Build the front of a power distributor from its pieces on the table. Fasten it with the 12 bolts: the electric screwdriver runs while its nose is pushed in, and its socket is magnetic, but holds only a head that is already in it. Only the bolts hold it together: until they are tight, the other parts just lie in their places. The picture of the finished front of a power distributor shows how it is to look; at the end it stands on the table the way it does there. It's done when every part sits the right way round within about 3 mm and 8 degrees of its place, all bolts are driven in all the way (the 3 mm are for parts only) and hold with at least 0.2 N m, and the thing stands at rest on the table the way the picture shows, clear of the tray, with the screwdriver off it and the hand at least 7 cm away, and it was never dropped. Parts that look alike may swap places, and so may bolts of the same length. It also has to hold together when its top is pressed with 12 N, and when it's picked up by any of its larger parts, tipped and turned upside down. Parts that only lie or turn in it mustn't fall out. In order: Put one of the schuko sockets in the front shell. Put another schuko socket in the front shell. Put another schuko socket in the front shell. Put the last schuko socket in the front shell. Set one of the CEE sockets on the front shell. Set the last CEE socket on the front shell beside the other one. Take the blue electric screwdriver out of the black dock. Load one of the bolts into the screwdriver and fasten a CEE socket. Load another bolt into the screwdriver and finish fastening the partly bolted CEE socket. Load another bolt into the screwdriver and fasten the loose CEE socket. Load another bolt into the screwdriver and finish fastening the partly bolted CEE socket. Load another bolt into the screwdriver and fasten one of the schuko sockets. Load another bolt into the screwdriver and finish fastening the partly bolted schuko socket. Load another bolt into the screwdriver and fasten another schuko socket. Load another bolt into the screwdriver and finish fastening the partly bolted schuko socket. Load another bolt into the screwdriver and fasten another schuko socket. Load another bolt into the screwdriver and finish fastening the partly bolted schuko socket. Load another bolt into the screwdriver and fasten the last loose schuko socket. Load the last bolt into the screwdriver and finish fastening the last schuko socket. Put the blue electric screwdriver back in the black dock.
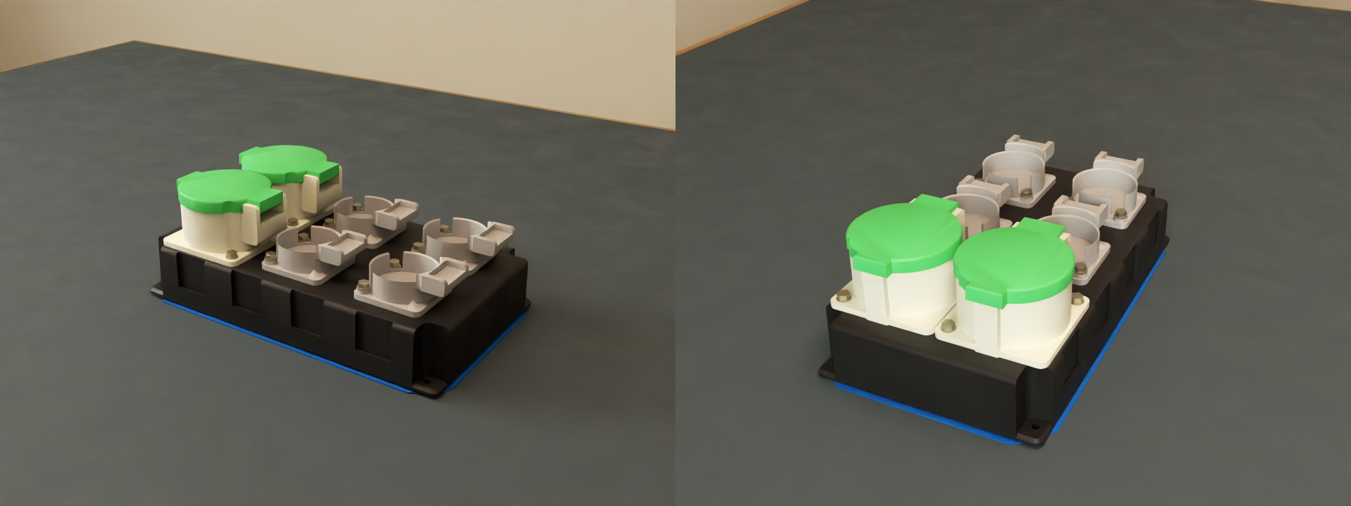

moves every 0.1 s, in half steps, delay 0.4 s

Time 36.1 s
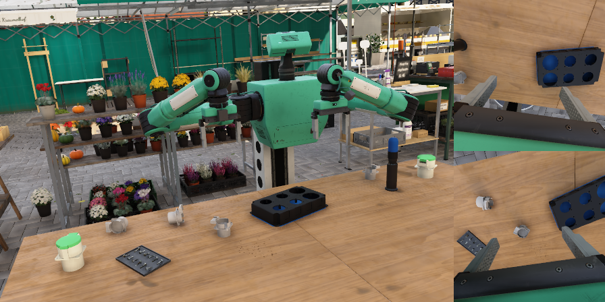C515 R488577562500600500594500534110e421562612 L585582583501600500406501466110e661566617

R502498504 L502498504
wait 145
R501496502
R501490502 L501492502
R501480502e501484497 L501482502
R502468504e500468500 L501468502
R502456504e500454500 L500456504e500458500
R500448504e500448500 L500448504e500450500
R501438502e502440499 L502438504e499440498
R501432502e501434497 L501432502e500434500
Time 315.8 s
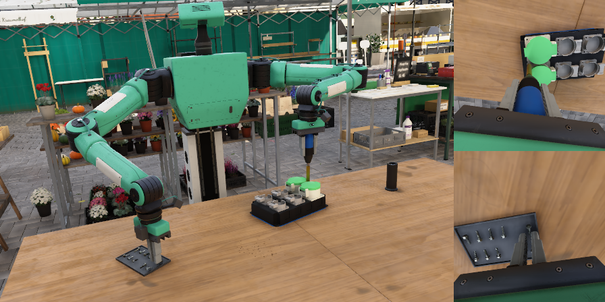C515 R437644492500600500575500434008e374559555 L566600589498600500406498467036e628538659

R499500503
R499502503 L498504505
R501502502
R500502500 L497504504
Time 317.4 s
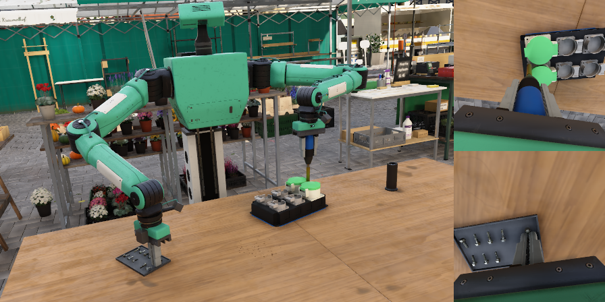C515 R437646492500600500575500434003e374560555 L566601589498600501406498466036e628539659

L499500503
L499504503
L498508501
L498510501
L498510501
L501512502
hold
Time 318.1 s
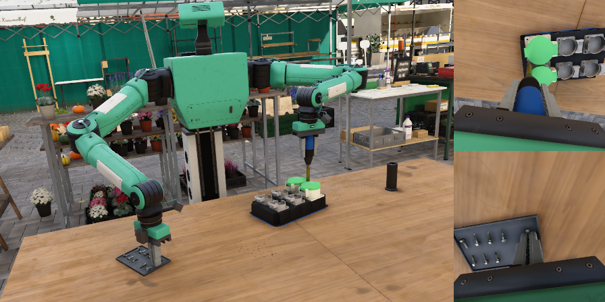C515 R437646492500600500575500434003e374560555 L566602589498600501406498466036e627539659

hold
L499506503
L499508503
L500508504
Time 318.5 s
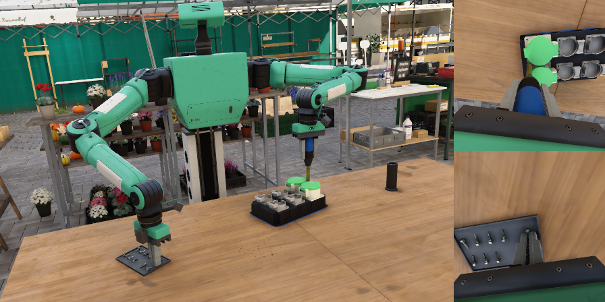C515 R437646492500600500575500434003e374560555 L566603589498600501406498466036e627540659

L500508504
L500508504
hold
L499508503
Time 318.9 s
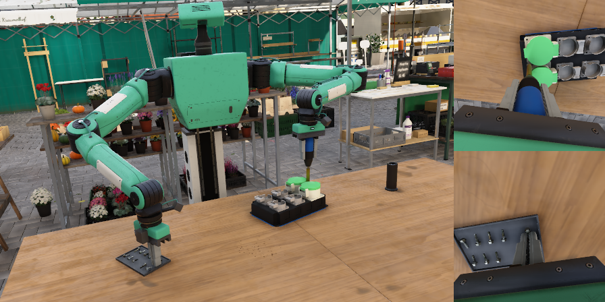C515 R437646492500600500575500434003e375560555 L566603589498600501406498466036e627540659

hold
L501510502
hold
L500508500
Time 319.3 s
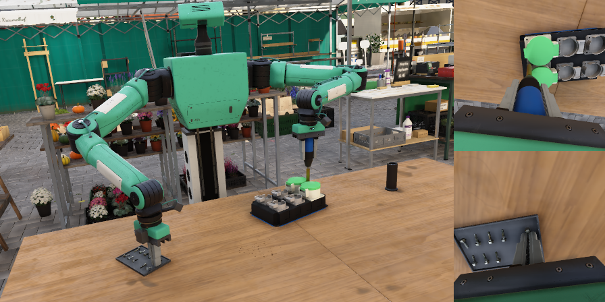C515 R437646492500600500575500434003e375560555 L566604589498600500406498466036e627540659

hold
L500508500
L500508500
L500508500
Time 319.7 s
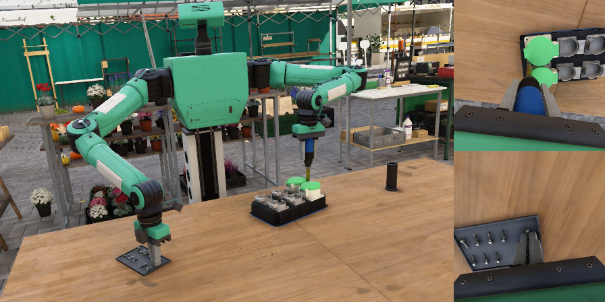C515 R437646492500600500575500434003e375560555 L566604589498600501406498466036e627540659

hold
hold
L501508502
hold
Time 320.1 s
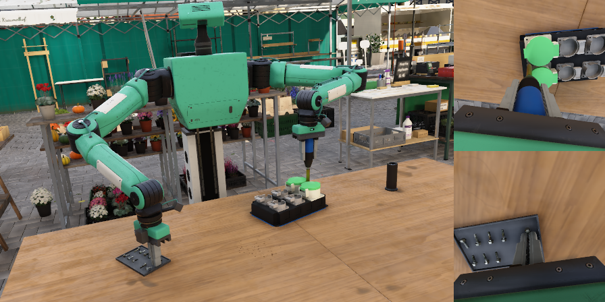C515 R437646492500600500575500434003e375560555 L566604589498600501406498466036e627540658

L500508504
hold
L499508503
L501508502
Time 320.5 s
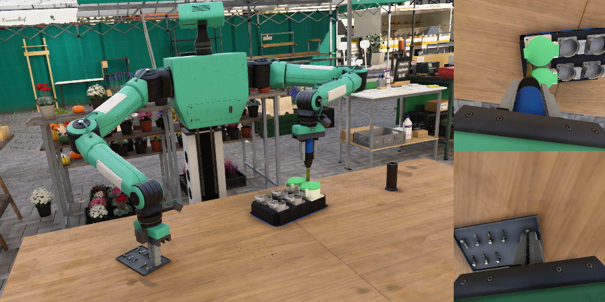C515 R437646492500600500575500434003e375560555 L566604589498600501406498466036e627541658

L501508502
L501510502
hold
hold
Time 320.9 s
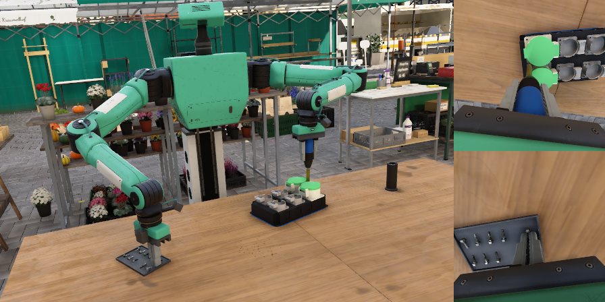C515 R437646492500600500575500434003e375560555 L566605589498600501406498466036e627541659

hold
hold
hold
hold
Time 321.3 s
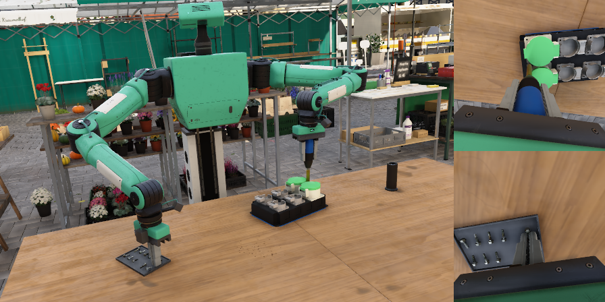C515 R437646492500600500575500434003e375560555 L566605589497600501406498466036e627541659

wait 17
Le456694529
hold
hold
L506514506
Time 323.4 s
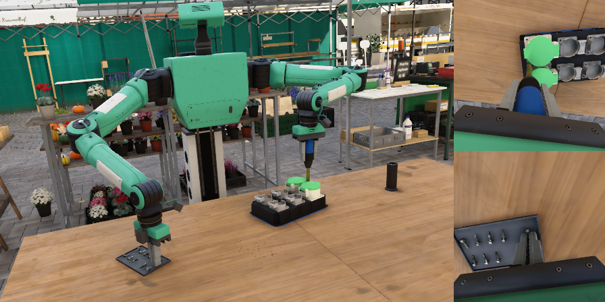C515 R437646492500600500575500434003e375560555 L566605589497600501406498466036e627541659

L503510505496498502500
hold
hold
hold
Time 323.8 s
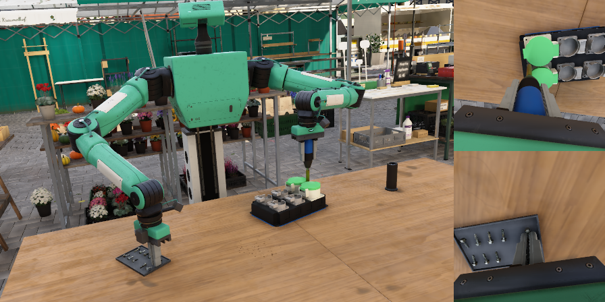C515 R437646492500600500575500434003e375559555 L565605589499600502406499467036e623561660

hold
hold
hold
hold
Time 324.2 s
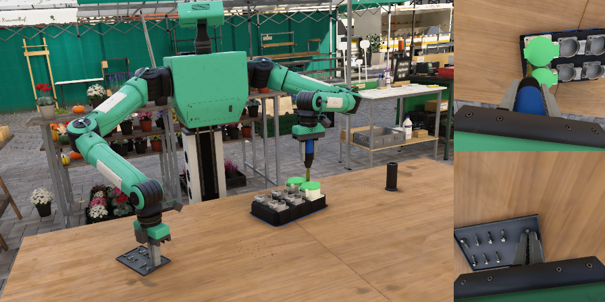C515 R436646492500600500575500434003e375559555 L566605589498600501406498466036e622565662

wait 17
R500488500 L501498502
R501472502 L501482502
R511460512501502493500 L503466501
R527456528505506484500 L502454504
R547460552510514469500 L491442500
R565466572515520457500 L479438491e501464461
R574474580521522447500 L453444473e497448433
R579476580526524440500 L428456460e485452410
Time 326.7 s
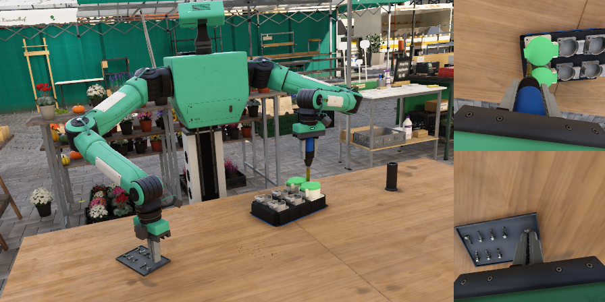C515 R437642493501600500575499433003e373558555 L566602589498600501406498466036e622564662

R577474576530524438500 L414470452e468462397
R576470575531522437500 L408474450e459468397
R574466576534522438500 L408476450e454462400
R572468577537520438500 L410478454499500498500
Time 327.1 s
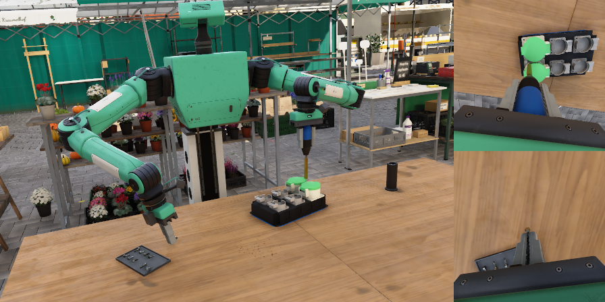C515 R450635506529595508564487424003e365559560 L562591586498600500406498466036e622556654

R572464577538516440500 L411478451e438482409
R575464577539514442500 L409480452e436468414
R571464575535512448500 L411480451e437458418
R566466573532508455500 L410480454
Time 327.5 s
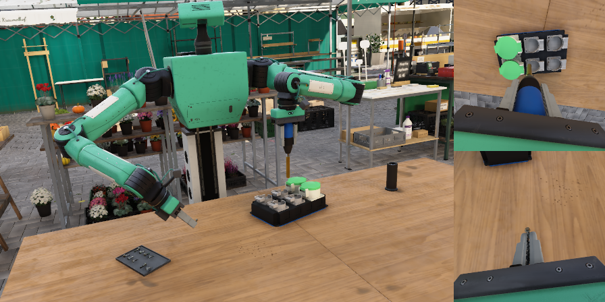C515 R465629521568571519543482412003e358567568 L543586576498600501406498466036e615549633

R549464555523504467500 L409478452
R527462533513502482500 L410476449
R510474515 L410478449
L410480449499500498500e412480444
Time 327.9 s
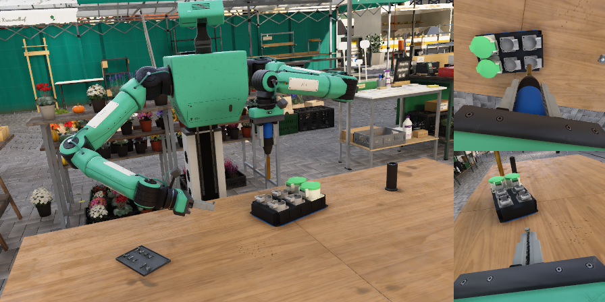C515 R480622536591533524528493404003e357580577 L525582565499600501406499466036e602542615

L412480453
R501498502 L418482456
L437492469
L462502480
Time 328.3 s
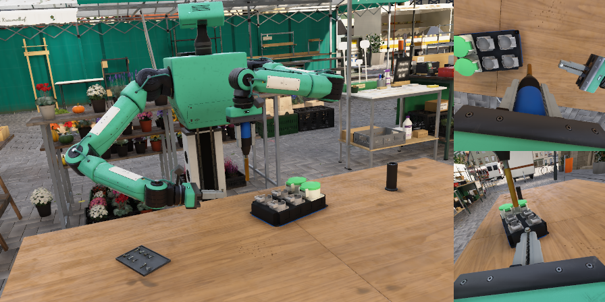C515 R486615544596516525525500403003e358586581 L506578554499600501406500466036e585539600

L484510493
L497512499
L504508503
hold
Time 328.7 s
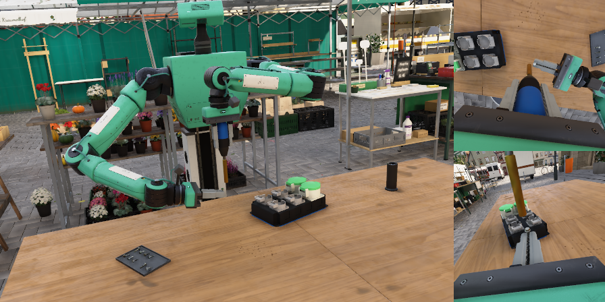C515 R486615544596516525525500403003e359586581 L489575545500600501406501466036e567536591

hold
hold
hold
hold
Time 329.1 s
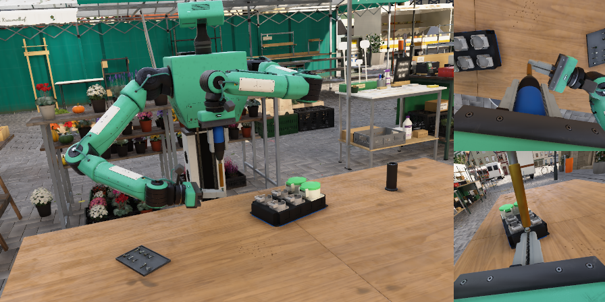C515 R487615544595516525526500403003e359586581 L486578543500600501406500466036e565537591

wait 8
L500498504
L500502504
L502506504
L502508504
L502506504
L502506504
L502508504
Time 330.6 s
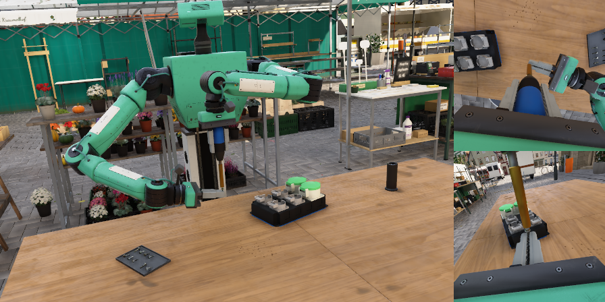C515 R487615544595516525526500403003e359586581 L486579543500600501406500466036e565538591

hold
hold
L499504503
hold
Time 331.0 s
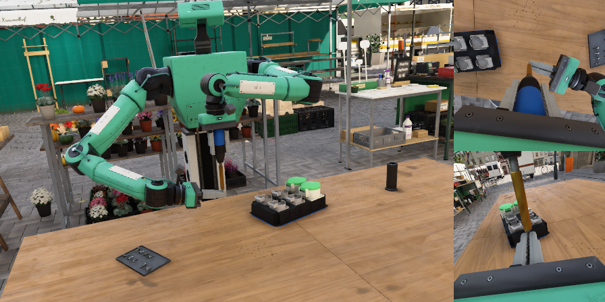C515 R486616544595516525525500403003e359586581 L487580543500600501406500466036e565539591

L497504504
hold
L502504504
hold
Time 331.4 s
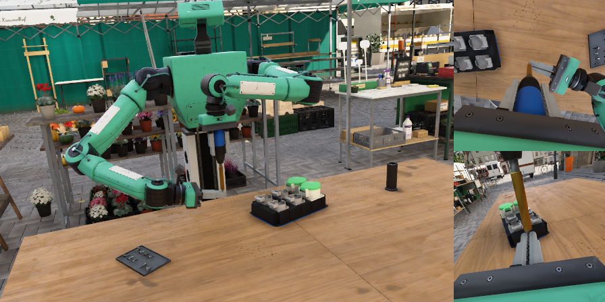C515 R487616544595517525525500403002e359586581 L487581543500600501406500466036e565539591

hold
hold
hold
hold
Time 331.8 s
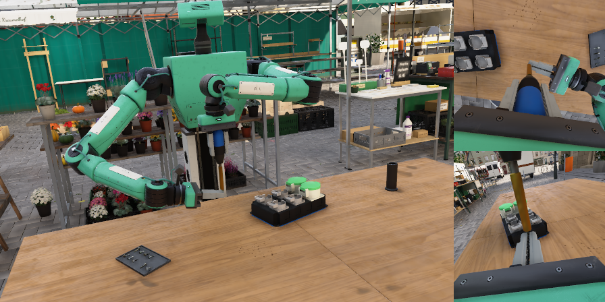C515 R486616544595517525525500403003e359586581 L486581543500600501406500466036e565539591

hold
L502498504
hold
hold
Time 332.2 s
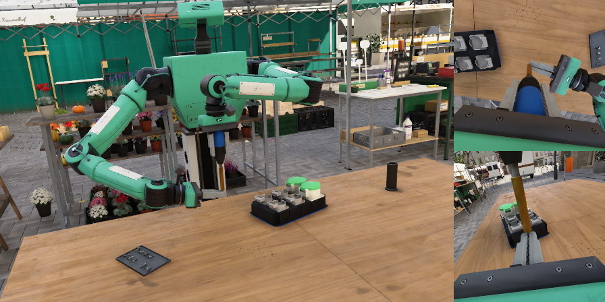C515 R486615544595516525525500403002e359586581 L486581543500600501406501466036e565539591

L499500503
hold
hold
hold
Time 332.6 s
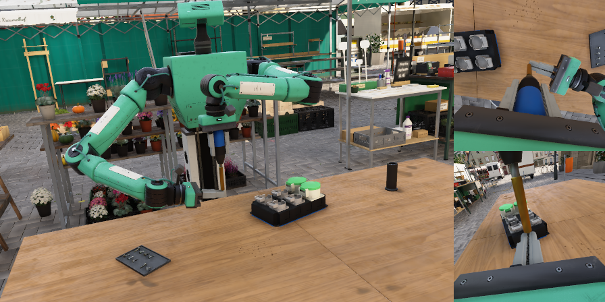C515 R487615544595516525526500403002e359586581 L487581544500600501406500466036e565539591

hold
hold
hold
hold
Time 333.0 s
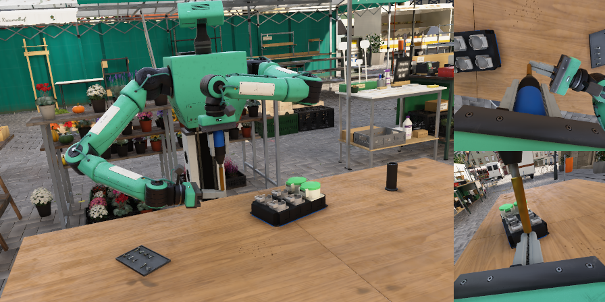C515 R486615544595516525525500403002e359586581 L486581544500600501406501466036e565539591

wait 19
R502498504500500500514
R502498504500500500511
hold
hold
R494496501 L502488504
R480494497 L502474504
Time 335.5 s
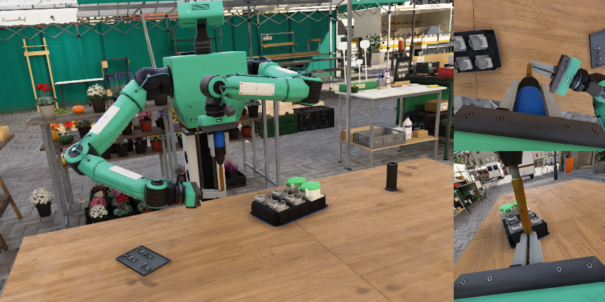C515 R487615544595516525526500403014e359586581 L486581543500600501406500466036e565539591

R464498485496500505500 L512464509e510478501
R449506466487498514500 L534466520
R440514449478496526500 L563478531
R435522436471494539500 L583496543
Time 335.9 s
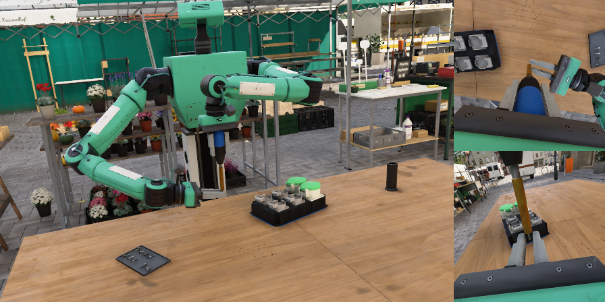C515 R486615544595516525526500403013e358586581 L486581543500600501406500466036e565539591

R431528429466490546496 L596510550
R427528426462486551500e499434457 L597514551499500498500
R424528428461484554500 L597514551e585508558
R421526427461482558500 L594514553
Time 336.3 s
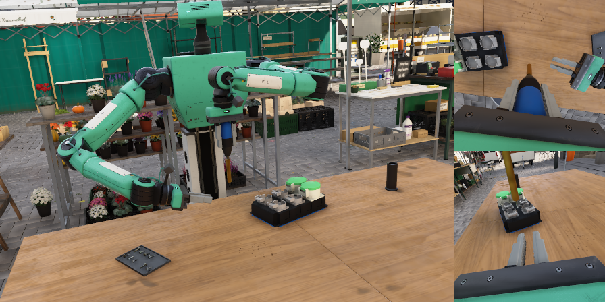C515 R475617536592531524528493404013e354580580 L495576548500600500406500466036e572536593

R421526427464478559500 L594514553
R423524426467476560500 L594514551501500497500
R421524427470476558500 L596514550
R420520425472474557500 L596514550
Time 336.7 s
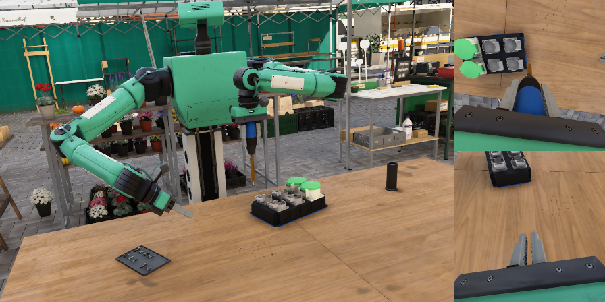C515 R459624520572567520542480412008e353566572 L515579558500600499406500466036e590539604

R421520427477476554500 L594516551e564502586
R425518430481478549500 L593520549
R435522440487482539500 L581530542
R456526458492488527500 L552546528
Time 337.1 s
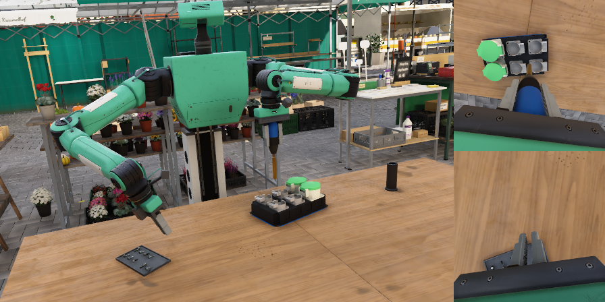C515 R442629504536593510564483425008e358559564 L534583568501600500406501466036e606542620

R478528476496494514500 L525550516
R491526491498496505500 L508544507
R498518501 L501528502499500498500
hold
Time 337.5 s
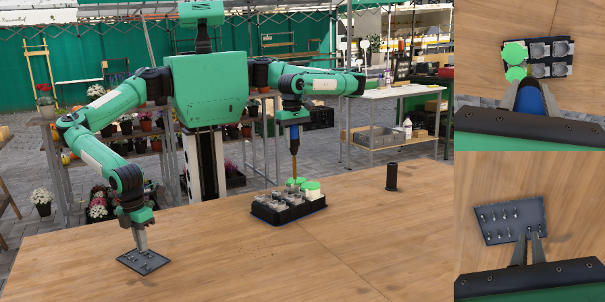C515 R428633490504600502577498436008e365555558 L552589577501600500406501466036e619543638

L499500503
hold
hold
hold
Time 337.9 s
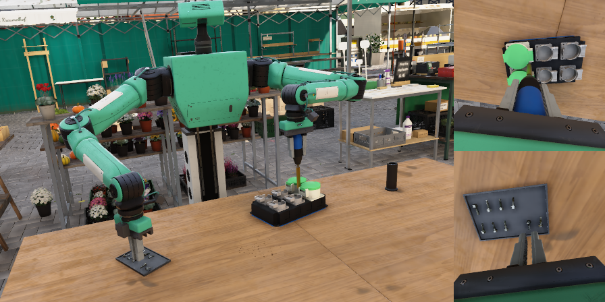C515 R426638488500600501579500438008e369557557 L554597578502600500406502466036e620547642

hold
hold
hold
hold
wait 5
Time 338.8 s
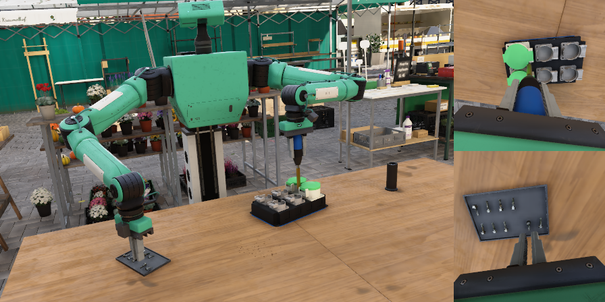C515 R426638488500600501579500438008e369557557 L554598578502600500406502466036e620547642

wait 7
R501504502500504500500 L501498502
R501514502500510500500 L504502503
R499522503498512501500 L504506503
R496524502498514501500 L501506502
R499520503499510498500 L499506503
R501516502499506498500 L499504503
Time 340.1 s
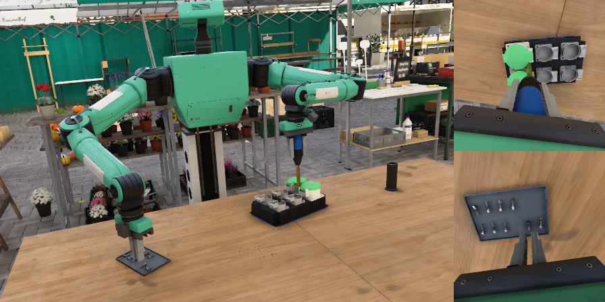C515 R426638488500600501578500437008e369557557 L554598578502600500406502466036e620547642

R501512502 L499504503
R499512503 L499506503
R499508503
L500500500
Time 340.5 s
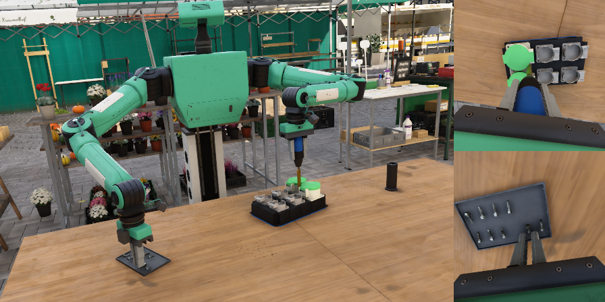C515 R426644488500600500572500431008e370559557 L555600578502600500406502466036e620548643

L501498502
hold
hold
L500496504
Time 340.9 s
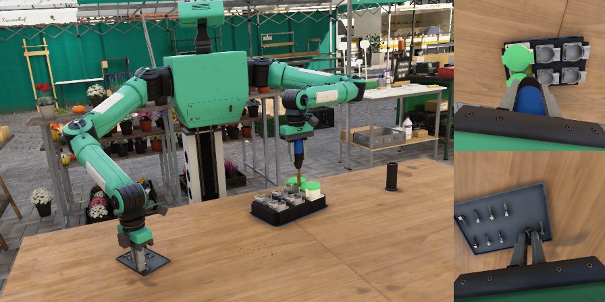C515 R426646488500600500572500430008e371560557 L555601578502600499406502466036e620549643

L498496505
L497496504
L496496500
L497496499
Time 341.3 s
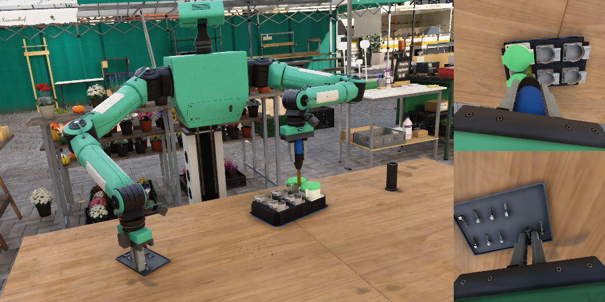C515 R426646488500600500572500430008e371560557 L555602578502600500406502466036e620549643

L499496498
R501500502500500500492 L502496499
L503494501
L502492504
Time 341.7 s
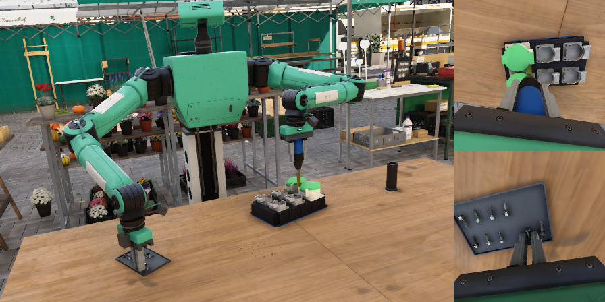C515 R426646488500600500572500430008e371561557 L554601578503600500406502466036e620549643

hold
L499494503
R499500503
hold
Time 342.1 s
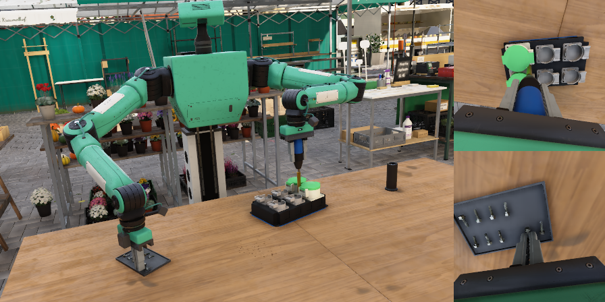C515 R426646488500600500572500430003e371561557 L555601578502600500406502466036e620549643

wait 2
L499498503
L499502503
L499508503
L501510502
L501510502
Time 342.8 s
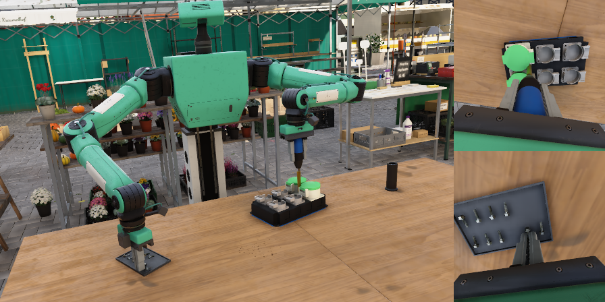C515 R426646488500600500572500430003e371561557 L555601578502600500406502466036e620549643

L499512503
hold
hold
L501506502
